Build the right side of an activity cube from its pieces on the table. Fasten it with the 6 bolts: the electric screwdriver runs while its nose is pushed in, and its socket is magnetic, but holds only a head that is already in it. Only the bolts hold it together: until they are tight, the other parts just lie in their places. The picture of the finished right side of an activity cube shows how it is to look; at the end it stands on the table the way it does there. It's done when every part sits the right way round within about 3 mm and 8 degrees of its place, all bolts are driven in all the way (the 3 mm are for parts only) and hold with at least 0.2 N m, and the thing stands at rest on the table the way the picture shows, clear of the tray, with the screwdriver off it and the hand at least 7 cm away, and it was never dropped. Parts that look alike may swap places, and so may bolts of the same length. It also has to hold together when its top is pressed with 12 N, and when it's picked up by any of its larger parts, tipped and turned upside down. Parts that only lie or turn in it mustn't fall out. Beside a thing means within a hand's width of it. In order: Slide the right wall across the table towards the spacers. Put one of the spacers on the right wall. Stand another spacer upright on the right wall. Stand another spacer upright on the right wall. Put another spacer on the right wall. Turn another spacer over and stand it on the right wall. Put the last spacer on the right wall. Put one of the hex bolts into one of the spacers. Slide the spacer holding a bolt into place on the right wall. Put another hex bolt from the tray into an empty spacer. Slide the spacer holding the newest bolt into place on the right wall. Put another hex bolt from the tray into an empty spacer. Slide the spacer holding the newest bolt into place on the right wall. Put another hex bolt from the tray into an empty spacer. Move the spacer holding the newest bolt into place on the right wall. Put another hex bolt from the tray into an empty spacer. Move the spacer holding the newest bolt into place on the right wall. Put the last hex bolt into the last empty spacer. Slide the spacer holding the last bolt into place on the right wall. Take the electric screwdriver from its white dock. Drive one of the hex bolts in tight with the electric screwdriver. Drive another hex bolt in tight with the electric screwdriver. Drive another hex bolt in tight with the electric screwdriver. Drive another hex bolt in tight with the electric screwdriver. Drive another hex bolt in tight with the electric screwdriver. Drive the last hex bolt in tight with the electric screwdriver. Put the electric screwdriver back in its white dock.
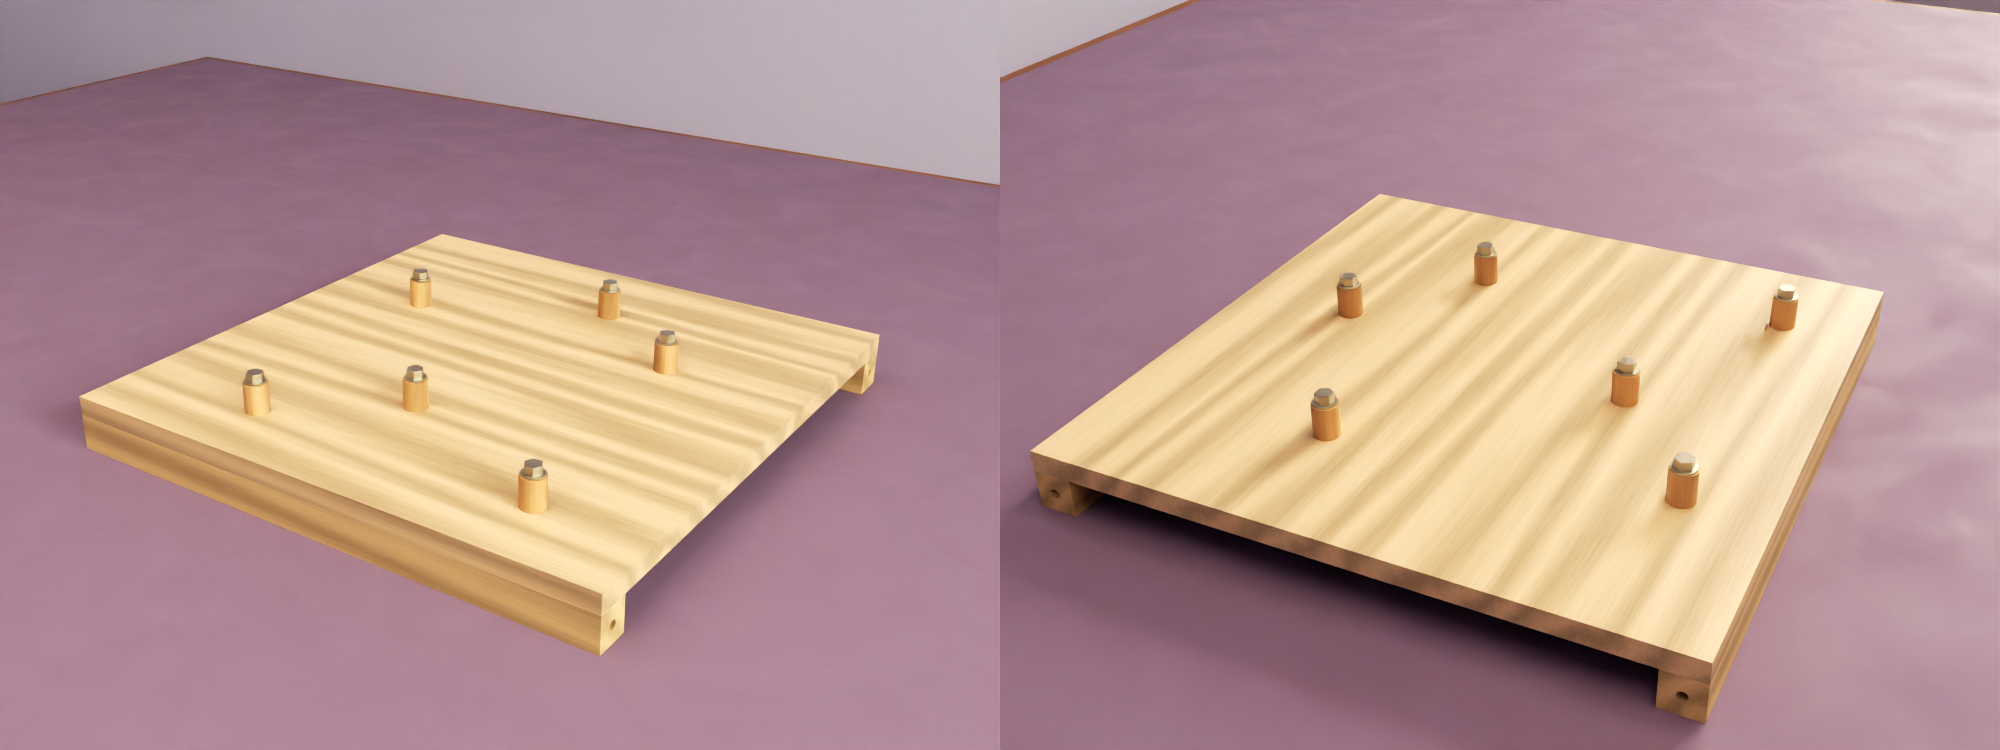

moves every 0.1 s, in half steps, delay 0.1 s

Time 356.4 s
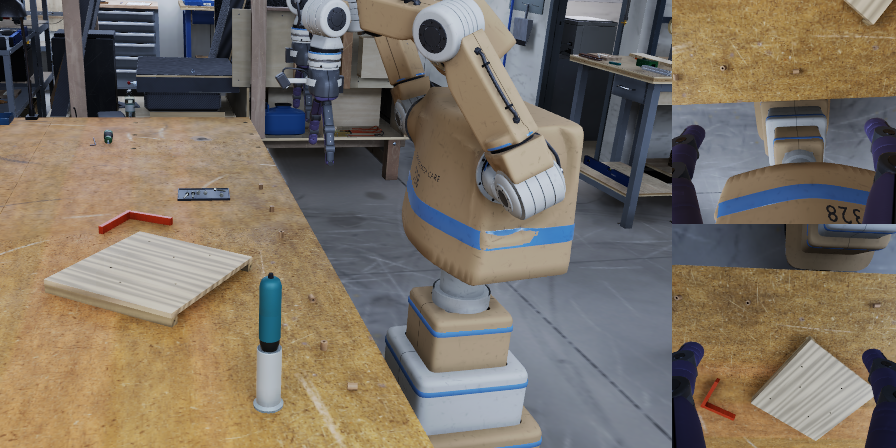C522 R486590646500600500523500403126t500426646i500574647e527527683 L498591573501600500476500597126t500575646i500426647e550533549

R502498498 L504498499
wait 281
R502500502502498500500t500501500 L503500492500500502500
R496506509502494502500 L503502482499500504500
R488516522504486503500t500502501i500496501e499502508 L502504466499500506500
R475528540508476503500t500510503i500484504 L502506443498500512500e510484419
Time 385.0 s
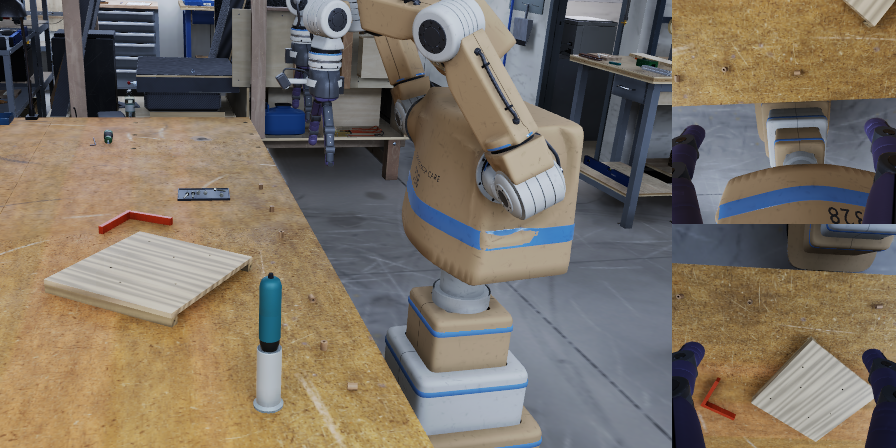C522 R485591648500600501527501404126t500427646i500574647e527527684 L498591571499600500476500597126t500575646i500426647e549532544

R466538555509468504500t500519505i500470506 L503510423497500518500e526478401
R460546564511464504500t500532504i500452502 L502514411496500520500e534482398
R457550570513460504500t500527501i500459498 L501516405494500521500
R455550569514460502500t500525497i500464492 L499514404494500521500
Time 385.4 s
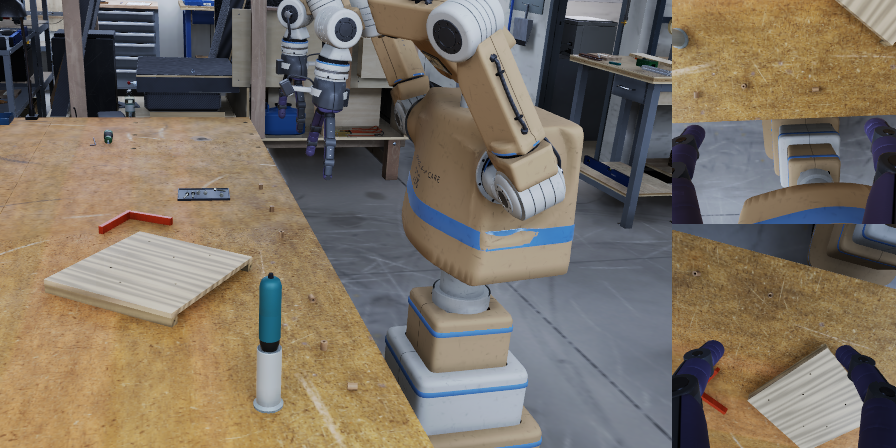C522 R477600660497600507548508413066t500453652i500535652e524530689 L498594555488599497476500597126t500575646i500426647e556528523

R455550571514460502500t500485496i500519496 L499514402494500521500
R451550570514460502500t500479496i500537498 L499516400494500521500
R453550571516460503500t500490496i500527499 L501516403494500521500
R452550573516460501500t500491498i500522498 L501516403494500521500
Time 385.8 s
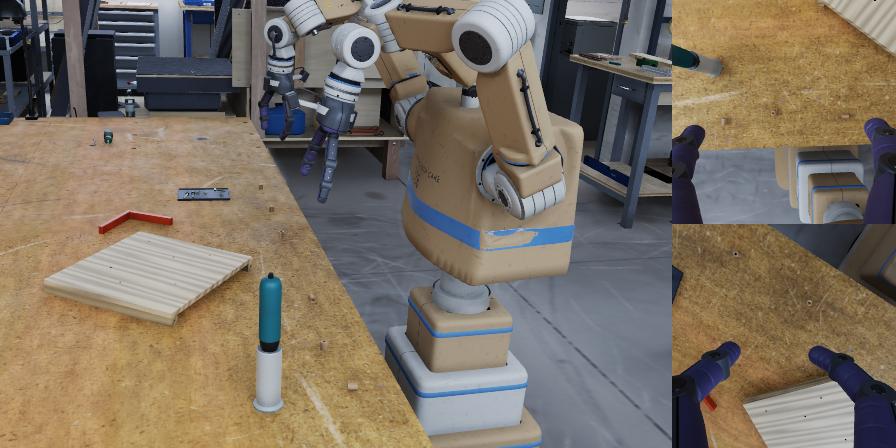C522 R466611675493599515571515431081t500447648i500544648e518535694 L497598535472596494476499597126t500575646i500426647e563531504

R452550573516460499500t500495499i500510499 L501514405494500521500e529536418
R452550573516460499500t500493500i500509500 L501514405494500521500
R452552573518460499500t500500499i500501500 L500516407494500521500
R454550573518460499500t500501500 L501514415493498519500
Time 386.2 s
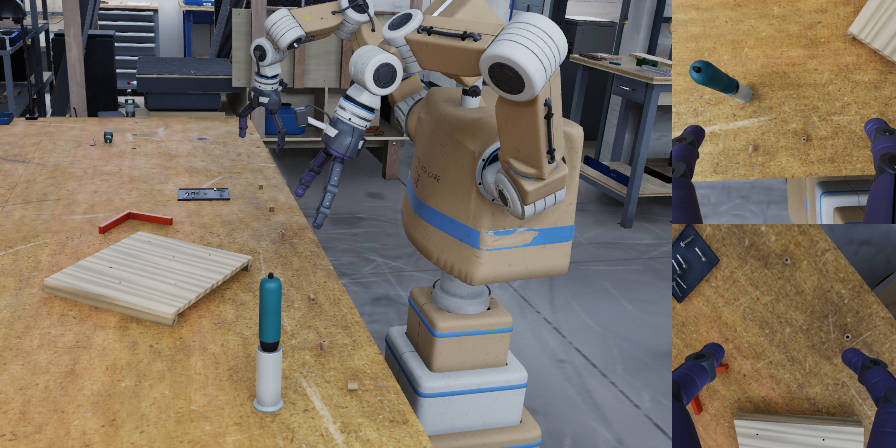C522 R456622690490597523588520456099t500442646i500557647e509545700 L496602515458590491476499597126t500575646i500426647e571539487

R454552575519460497500t500504500i500497500 L500512429493498515500
R454550573517462497500t500504500i500498500 L500506453496500509500
R455552571517462495500t500513501i500485501 L501502474499500506500
R452554575519462495500t500525499i500466498 L502500488
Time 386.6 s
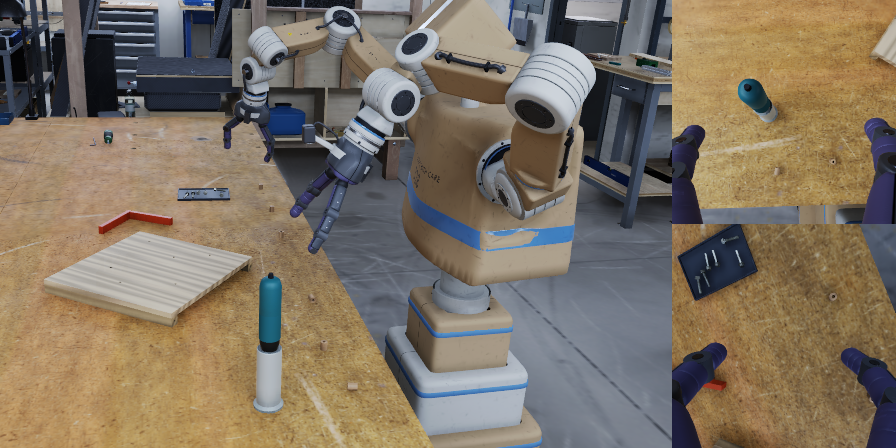C522 R446633705485594530597520485092t500447646i500555647e503555705 L495604501450586488476499597126t500575646i500426647e576545480

R450552574521462494500t500525498i500464496
R451550572519462493500t500528493i500459487
R451552572519462493500t500516495i500475490
R452550573521462494500t500498500i500501499e471562501
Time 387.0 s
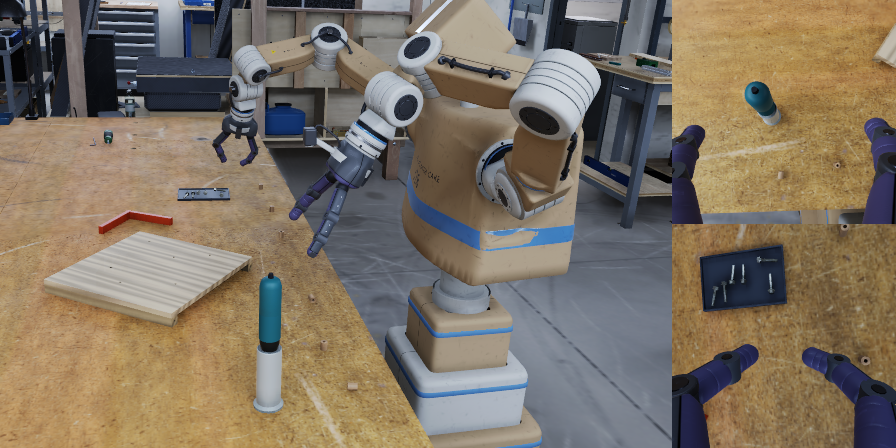C522 R435645721482591538598513514015t500480642i500511640e497565705 L495604501449585488476499597126t500575646i500426647e576546479

R455546569521464494500t500485504i500523507e472566497
R458544564520468491500t500475505i500537509e473566491
R467538551516474493500t500490503i500520505
R477526537511480496500t500490501i500516502
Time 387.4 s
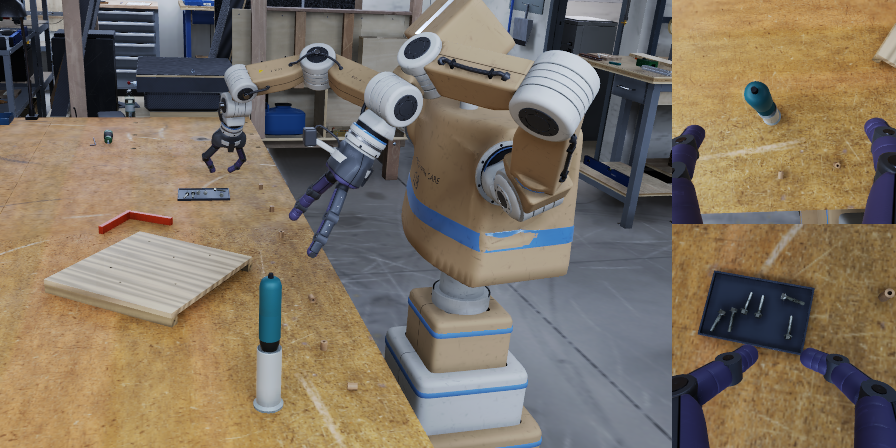C522 R426655735478586545592503538054t500463646i500533646e492578704 L495604501449585488476500597126t500575646i500426647e576545479

R488514520508488499500i500507500
R497502508
hold
hold
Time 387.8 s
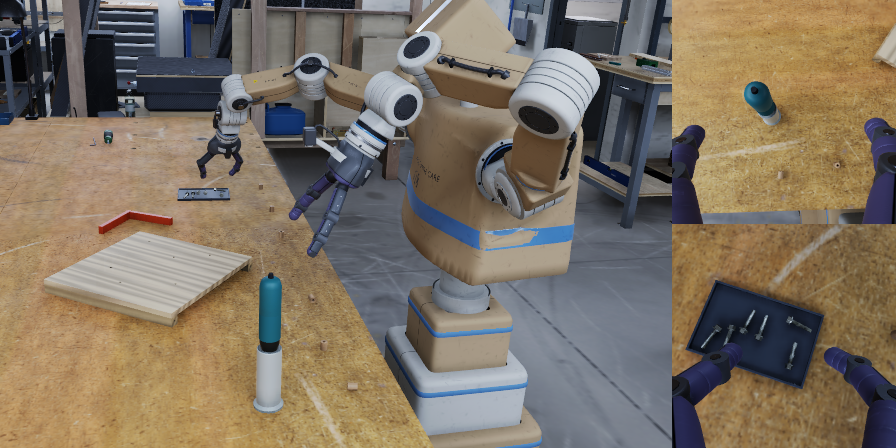C522 R423658739476585548589500545069t500457646i500542647e491580704 L495604501449585488476500597126t500575646i500426647e576545479

hold
R502496498
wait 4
B500500502
B500499509
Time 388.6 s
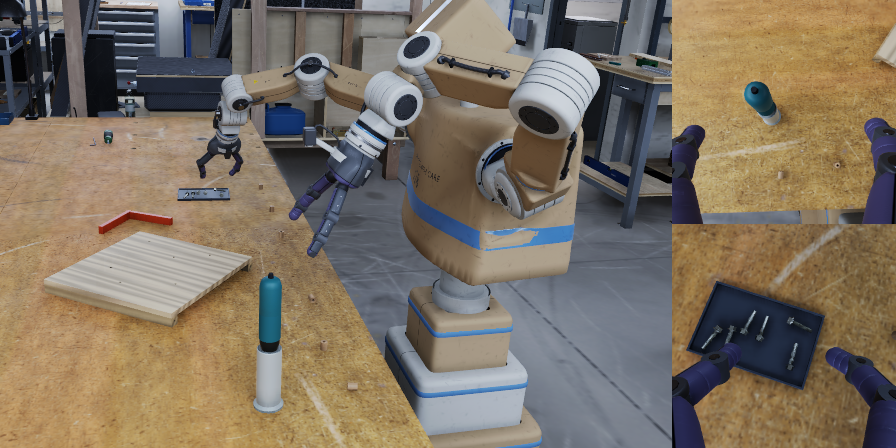C522 R423658739476585548589500545069t500457646i500542647e491580703 L495604501449585488476500597126t500575646i500426647e576545479

B499498521
B499497534
B499496546
B499495556
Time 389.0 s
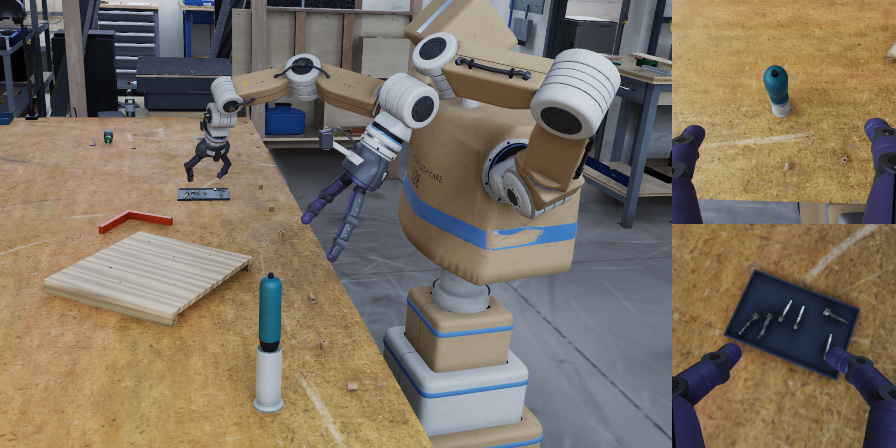C522 R411658726472585545585500553069t500457646i500543647e482580696 L505604495450585483467500594126t500575646i500426647e587545481

B498495566
B498494572
B499494576
B499493578
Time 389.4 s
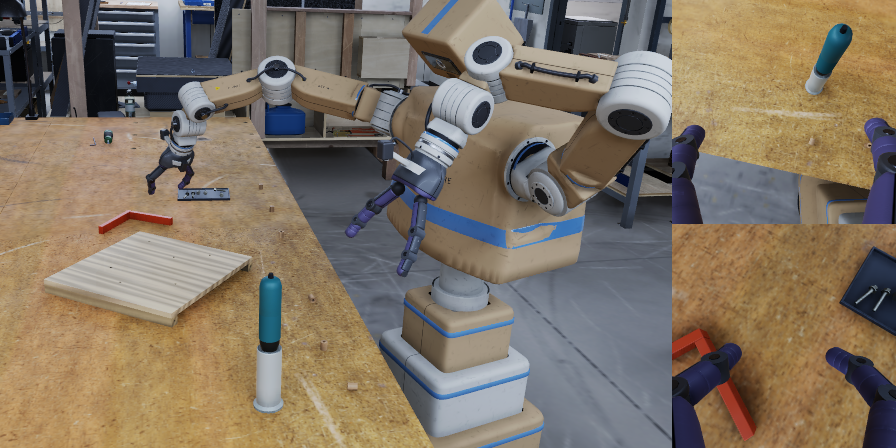C522 R390658691463585539572500569069t500457646i500543647e465580677 L529604484455585473449499586126t500575646i500426647e612545487

B498493579
B498494578
B498494575
B498494567
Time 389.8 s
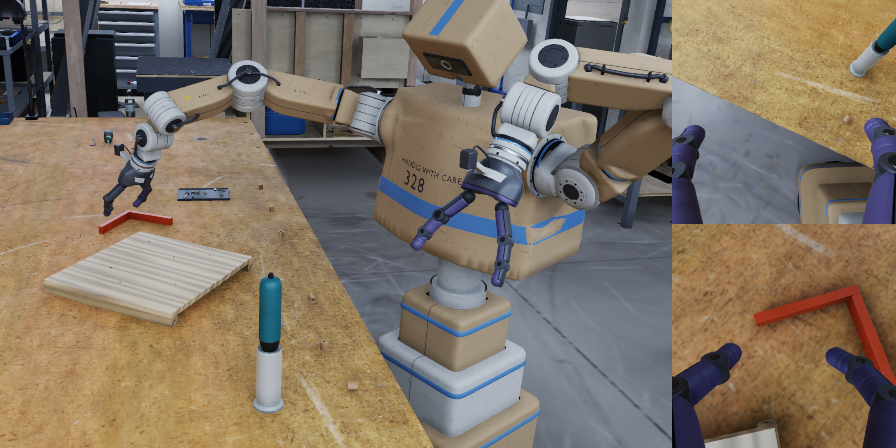C522 R375658649455584529555500584069t500457646i500543647e452580652 L557604479462585464431499572126t500575646i500426647e637545501

B499495558
B499496549
B499497538
B499498525
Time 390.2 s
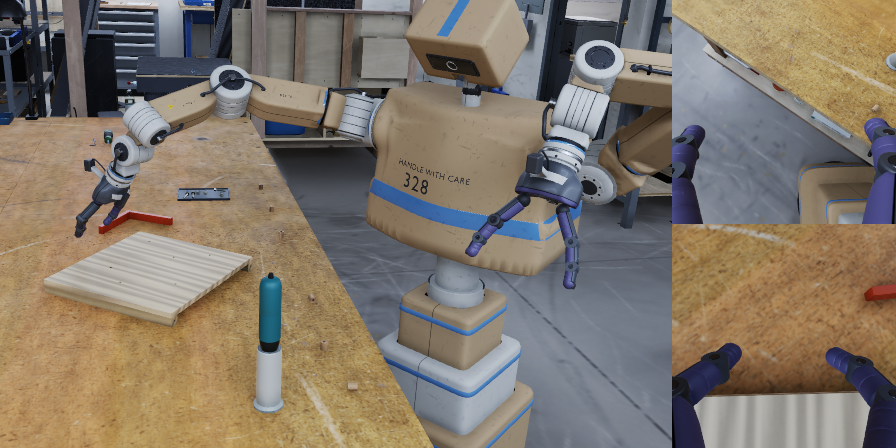C522 R371658620452584523542500591069t500457646i500543647e446580635 L575604479467585459421499561126t500575646i500426647e652546512

B500499512
hold
hold
hold
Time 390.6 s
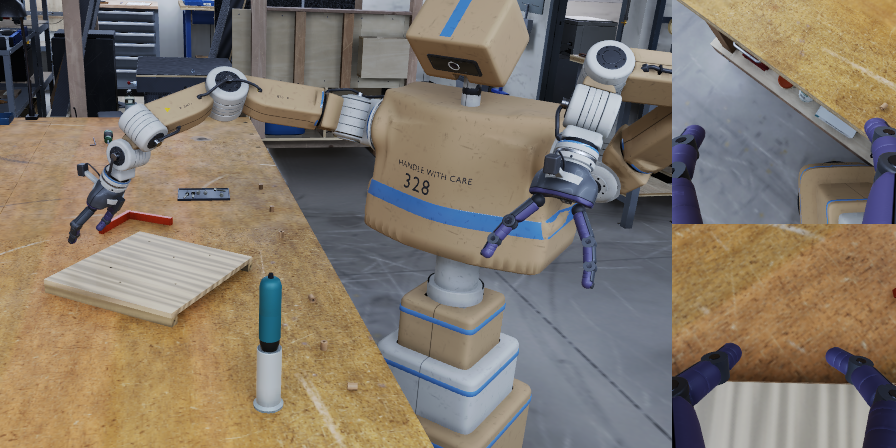C522 R370658616451584522540500592069t500457646i500543647e445580632 L578604479469585458420500559126t500575646i500426647e654545514

hold
hold
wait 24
R503498500
R505506496
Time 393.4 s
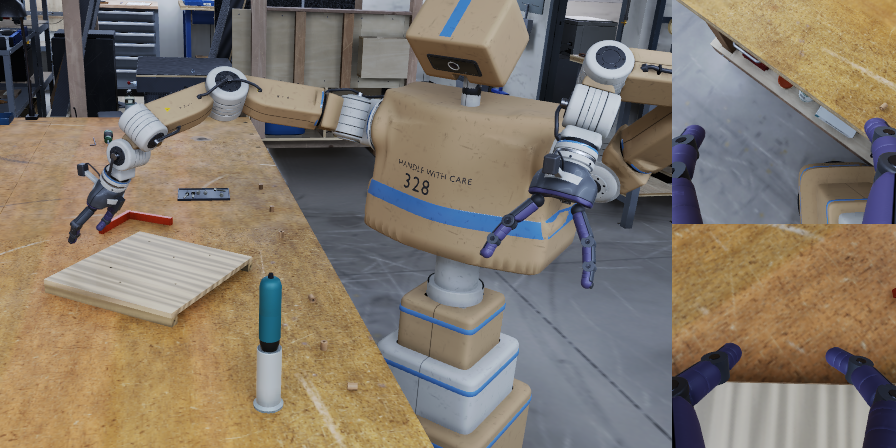C522 R370658616451585521540500592069t500457646i500543647e445580633 L578604479468585458420500559126t500575646i500426647e654545514

R505516490e500522487
R505526488500498500500
R505534490e498538486
R503534495 Le496498498
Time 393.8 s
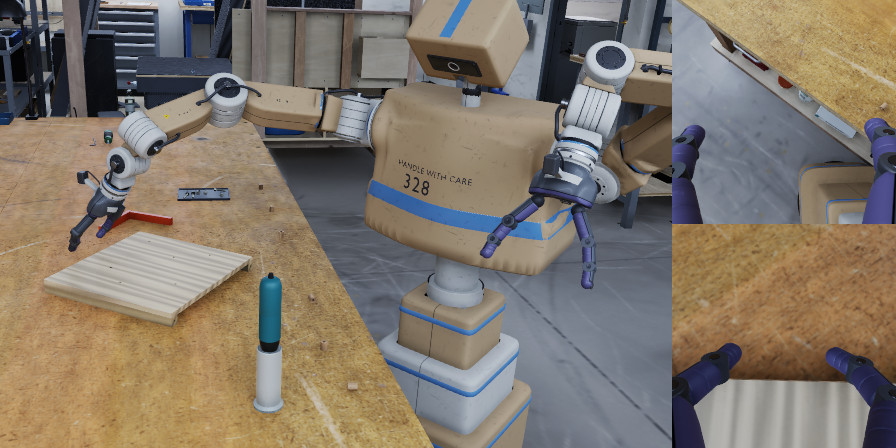C522 R371664614451585521539500592069t500457646i500543647e445585631 L578604479468585458420500559126t500575646i500426647e654546514

R503532500e498536494
R503520500 Le496494495
R505514503e499522498
R507500496
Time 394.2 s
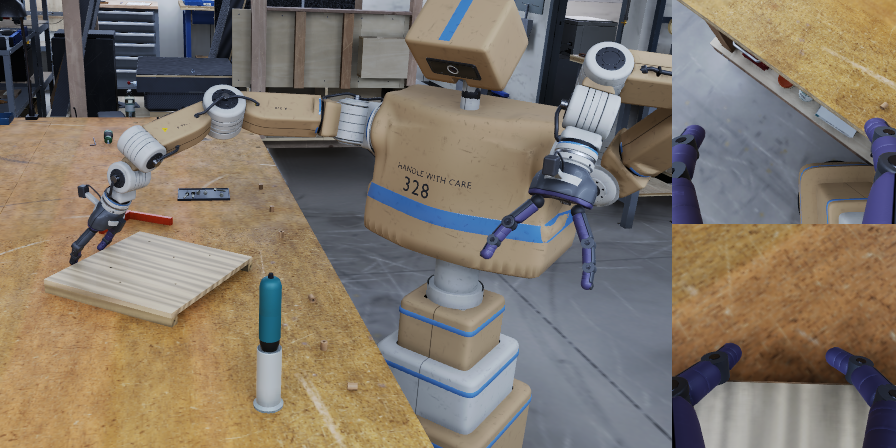C522 R371669613451585521539500592069t500457646i500543647e445589630 L578604479468585458420500559126t500575646i500426647e654545514

R513504500
R516494494
R519494494
R522496495
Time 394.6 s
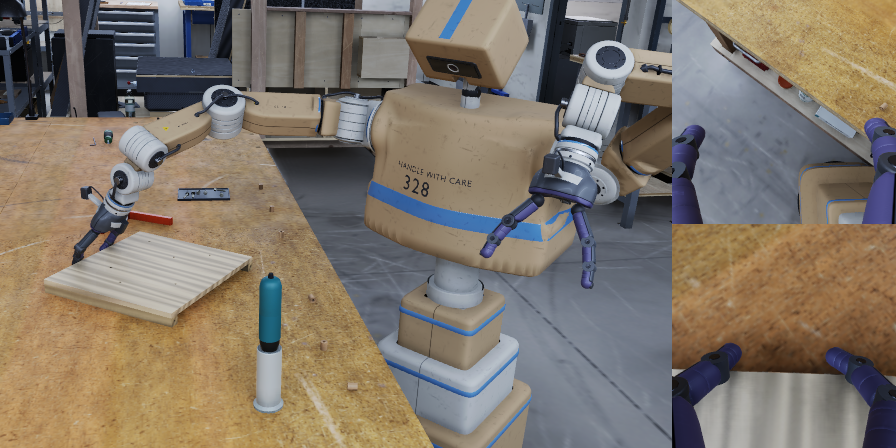C522 R373670613451584521539500592069t500457646i500543647e444589632 L578604479468585458420500559126t500575646i500426647e654546514

R526498491
R529498488i500501500
R529496488
R528496490
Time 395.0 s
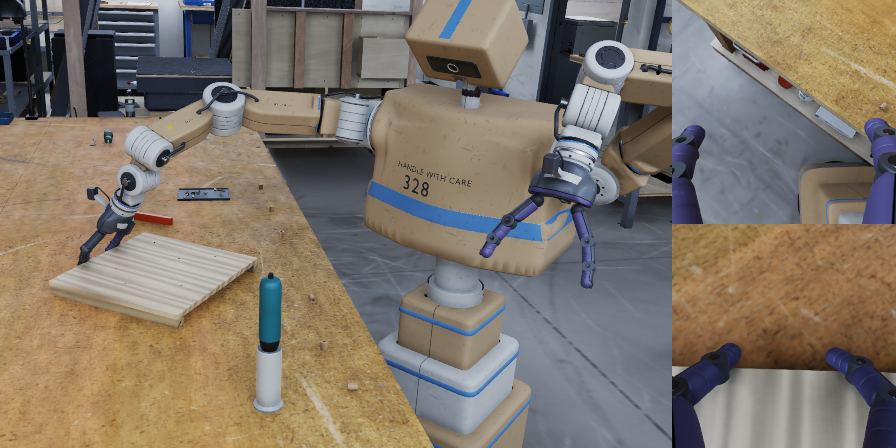C522 R377670611451584521540500592070t500457646i500543647e444588633 L578604479469585458420500559126t500575646i500426647e654546514

R529498491
R528498490t500500499
R528498490
R528498490
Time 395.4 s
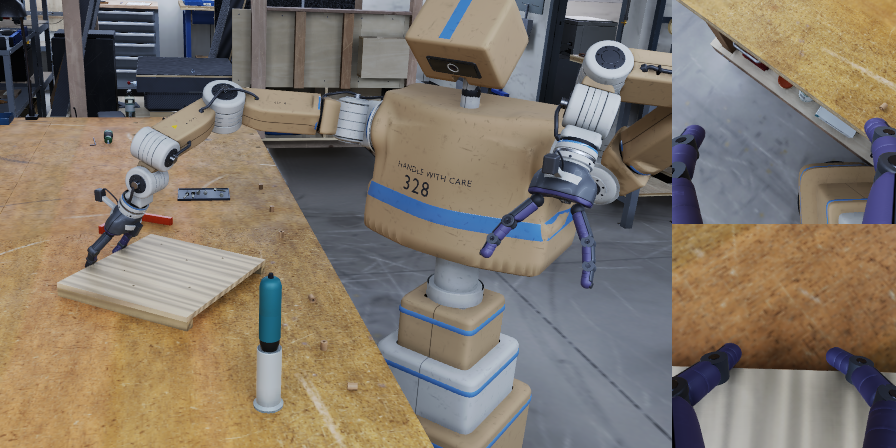C522 R382670609451584521539500592070t500457646i500543647e444587634 L578604479469585458420500559126t500575646i500426647e654546514

R528498490t500499500
R528498490
R528498490
R528496490i500501499
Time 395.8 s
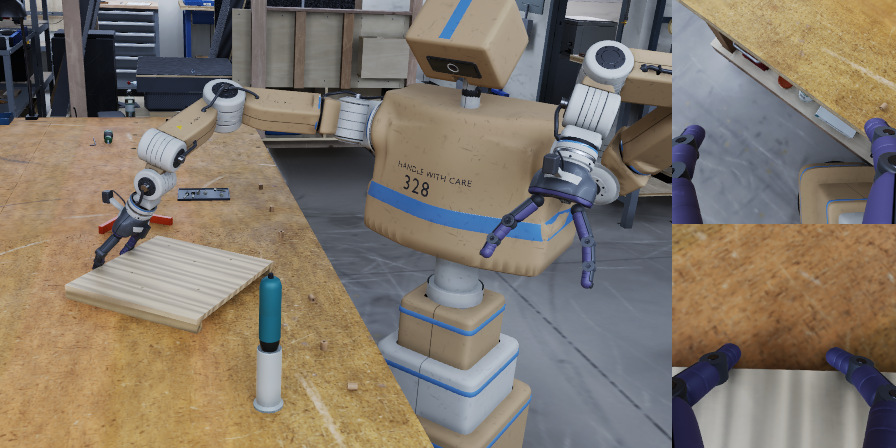C522 R386670607451584521539500592070t500456646i500543647e444587634 L578604479469585458420500559126t500575646i500426647e654546514

R528496490
R525498489
R523498491i500501500
R522498492
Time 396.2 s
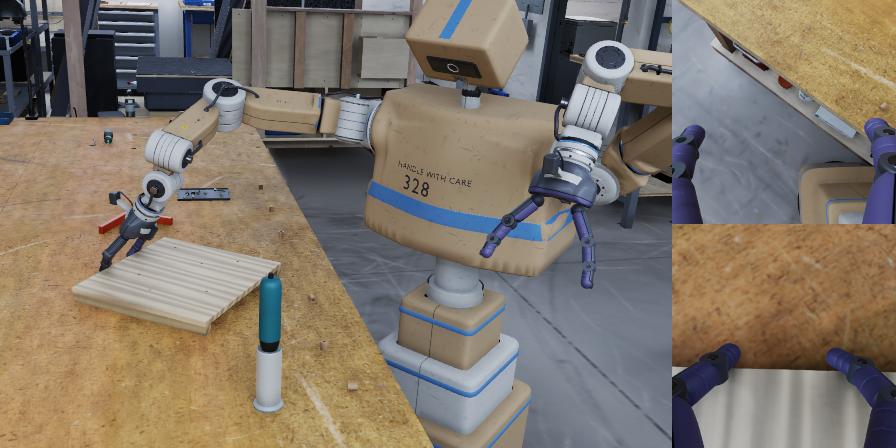C522 R391670605451584521539500592070t500456646i500543646e444586634 L578604479469585458420500559126t500575646i500426647e654546514

R519498494
R515498496t500500501
hold
R501496502
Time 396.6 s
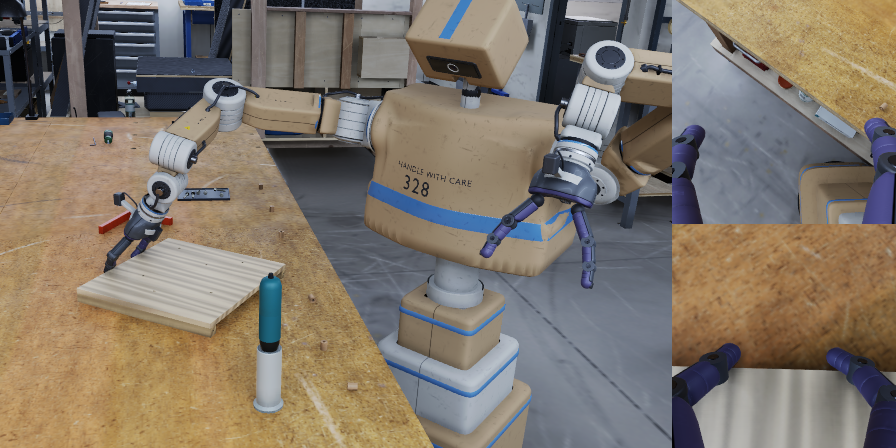C522 R392670604451584521539500592070t500456646i500543646e444586634 L578604479469585458420500559126t500575646i500426647e654546514

R495494504
R491488508i500500501
R490484506
R495472504
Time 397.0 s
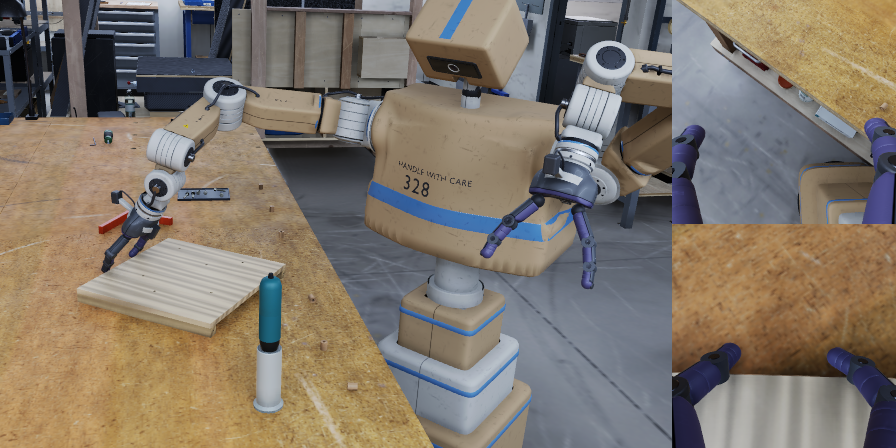C522 R391668605451585521539500592071t500456647i500544647e444585634 L578604479468585458420500559126t500575646i500426647e654546514

R501460502i500499500
R506450500t500500499
R506450500
R506460500e505472493
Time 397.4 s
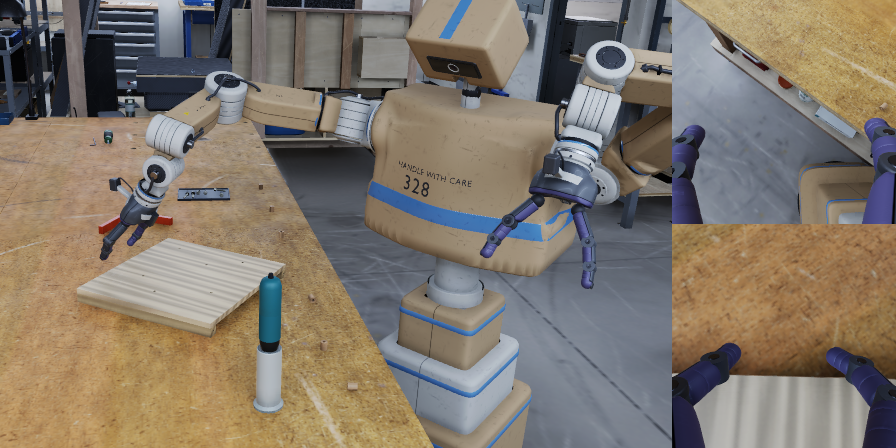C522 R391659605451585521539500592070t500456646i500543647e445581636 L578604479468585458420500559126t500575646i500426647e654546514

R504472499
R503484500
hold
R501496502
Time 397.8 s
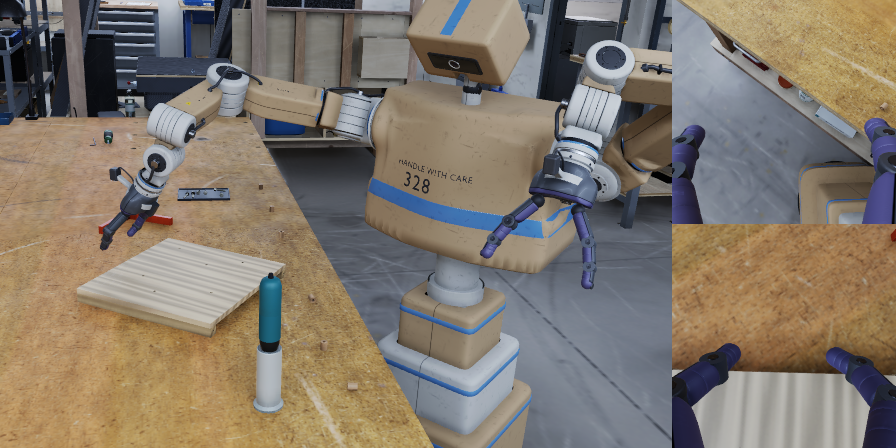C522 R391656605451585521539500592070t500456646i500543647e445578635 L578604479469585458420500559126t500575646i500426647e654545514

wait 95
Lt500498500i500502500
R509484498499496498500 L502506499500498500500t500495502i500507503
R520468493500490497500e505476506 L500518494502496499500t500487504i500519505
R538452483500476494500e510460515 L498542486504492499500t500477505i500536505
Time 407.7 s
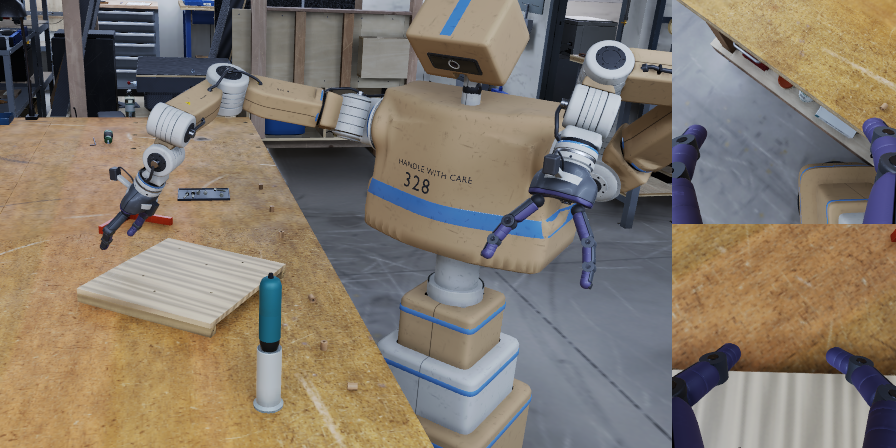C522 R392654604451585520538500593070t500456646i500543647e445576637 L578606478469585458419500559124t500571647i500430648e653545513

R555446475501466492500e512452524 L495564478507488499500t500470504i500547501
R569438467499456490500e515448530 L494584474509484498500t500473500i500542496
R575432462499452490500e517444530 L491590471509482498500t500477496i500533491
R577434467499452490500e519450529 L494596471509482498500t500478491i500522487
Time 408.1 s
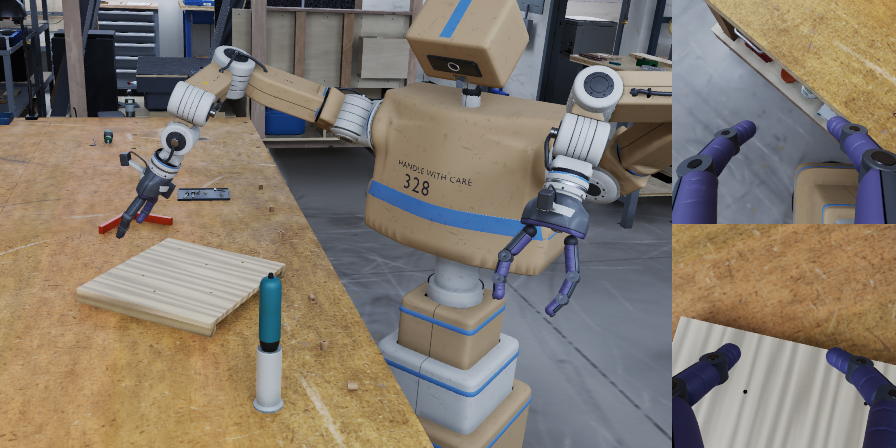C522 R403643598452587507512499599070t500456646i500543647e448565643 L576620474475588460414498551040t500537651i500480650e646550507

R580432464498450491500e523448527 L493596470507482496500t500480489i500517487e451550455
R580434464498448494500 L491594471507480496500t500484490i500509489e453562454
R580434464499448496500 L492594472507480496500t500514496i500478492
R578432462499448498500 L491596471507480496500t500516492i500473496e452564465
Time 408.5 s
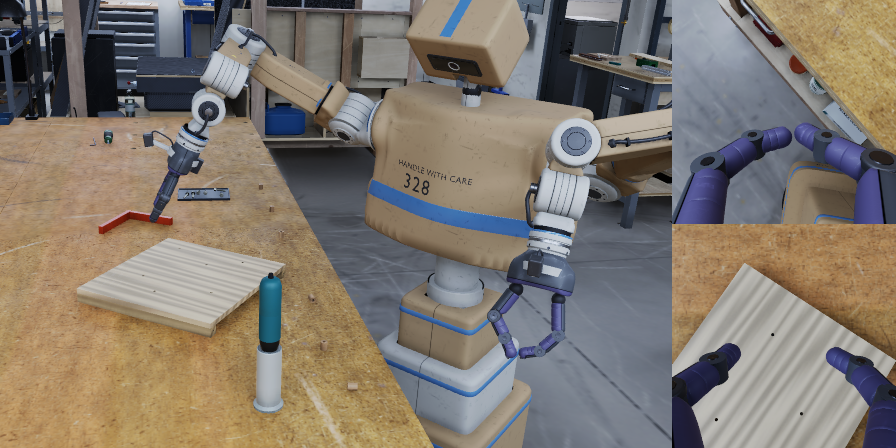C522 R420630590456589489476500597070t500456646i500543647e453556650 L574641467483591463408498538000t500514639i500499635e636561498

R577432461497450500500 L491594468506482498500t500506492i500482497e456572467
R577432461496450501500 L493588470506482498500
R577434461495450504500 L495582473503484497500t500501499i500503499
R574438464495452507500 L496562483502488499500t500509506i500508497
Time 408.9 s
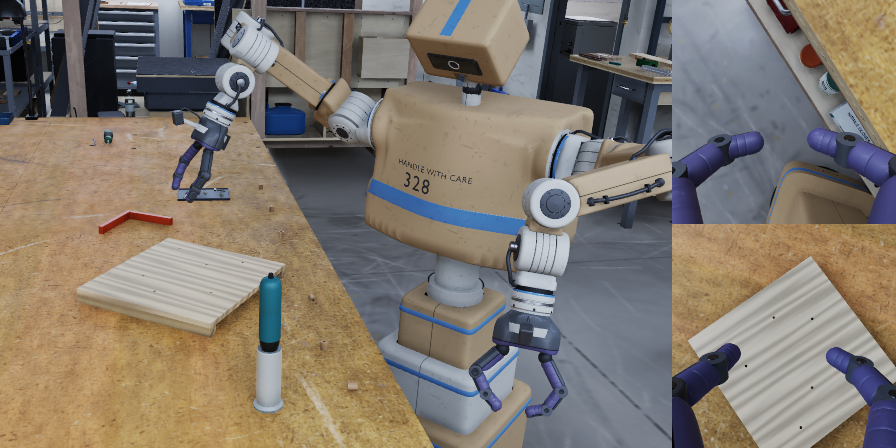C522 R436616581462588472443501582070t500456646i500543647e456551654 L572660461491594467403499525030t500524631i500478631e626574493

R568440466494454508500 L498538488502492499500t500499503i500519491
R555452475494464505500 L499518496t500485494i500526484
R537466485497476503500 L500506500500498500500t500479486i500524484
R519482492 Lt500497496i500486508
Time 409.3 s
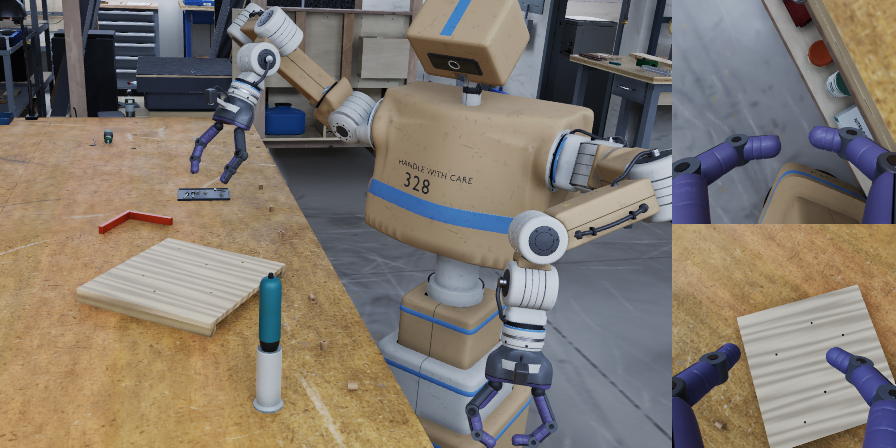C522 R448606575467585459422500563070t500456646i500543647e459548655 L572668458493594467402500520003t500519631i500499620e623578492

R509492498500496500500 Lt500505502i500479512
hold
Li500490504
hold
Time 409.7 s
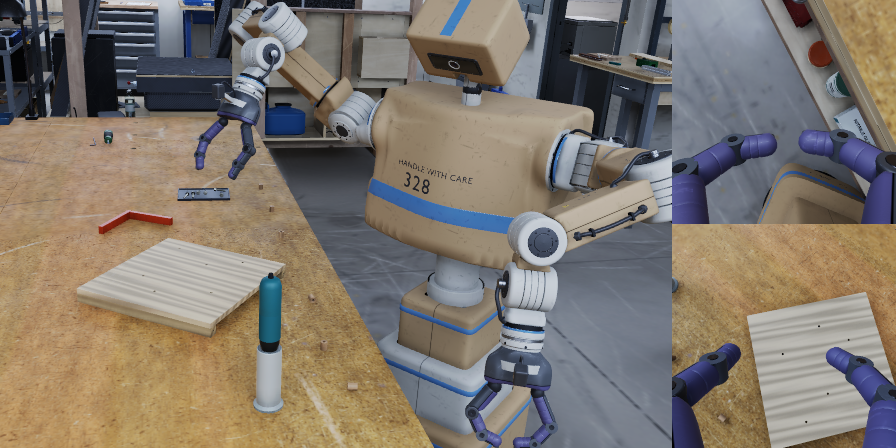C522 R449605574468585458420500560070t500456646i500543647e459547655 L572668458493594467402500520019t500520630i500484629e623578492

hold
Li500499501
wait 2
B499499499
B496493494
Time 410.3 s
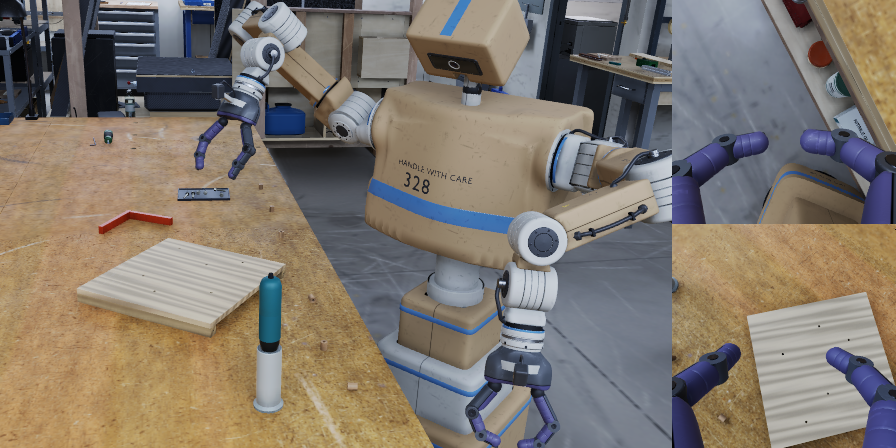C522 R449605574468585458420500560070t500456646i500543647e459547655 L572668458493594467402500520023t500520630i500481631e623578492

B491483486
R498498507 B485474478
B479465470
B475458464
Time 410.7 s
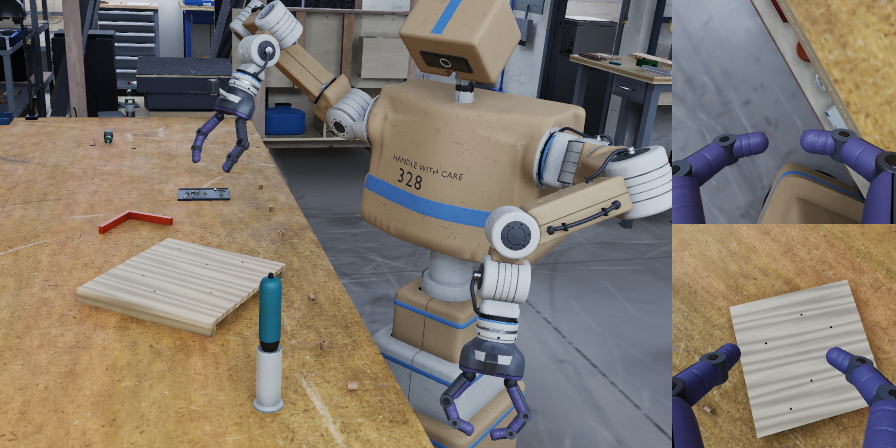C522 R443605592466585460424500565070t500456646i500543647e457548673 L558668470491594468403500526023t500520630i500481631e611577500

B471452459
B468449456
B467447454
B467446454
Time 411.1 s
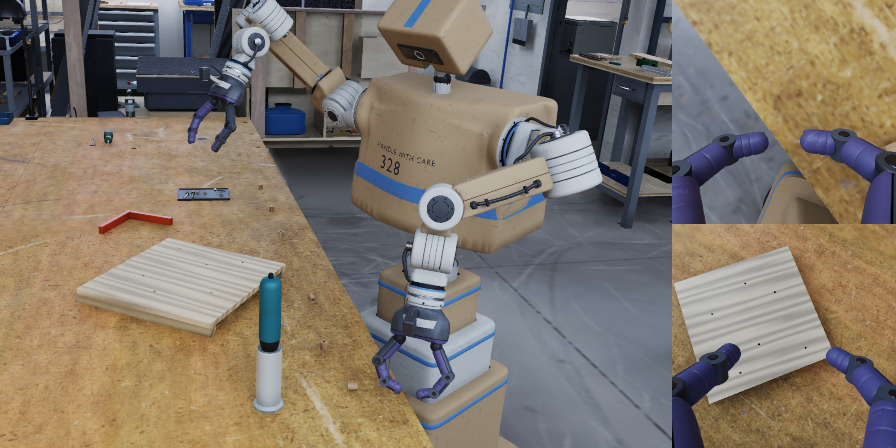C522 R433605632461585464433500574070t500456646i500543647e457547710 L532668496487594469407500538023t500520630i500481631e589578520

B469449456
B472454461
B476460466
B481468473
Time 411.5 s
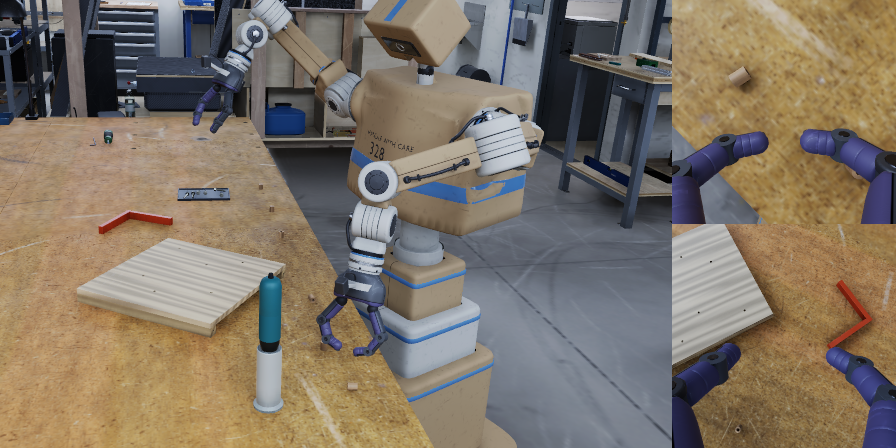C522 R428605670457585469441500581070t500456646i500543647e461547745 L510668524484594470412500548023t500520630i500481631e570578540

B486476480
B492486488
hold
hold
